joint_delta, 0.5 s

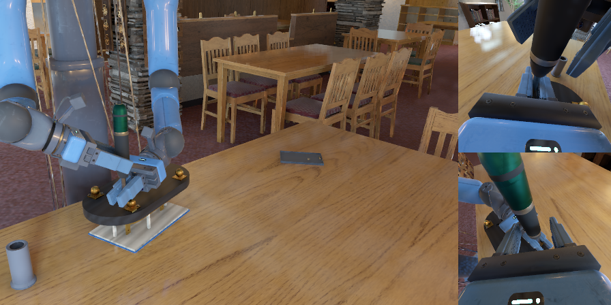R joints 12 9 96 63 -99 98, 514 -109 215, 15 86 -49, 99 -14 6, 60. L joints -25 4 79 75 -34 95, 529 -128 139, 50 -83 -24, -86 -50 -5, 14. Torso joints 724. Base. Camera 1291 -403 573, -74 55 -38, 58 81 3

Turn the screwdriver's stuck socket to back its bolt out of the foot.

R499499502500500501500 L502497505495497506486 B500500500
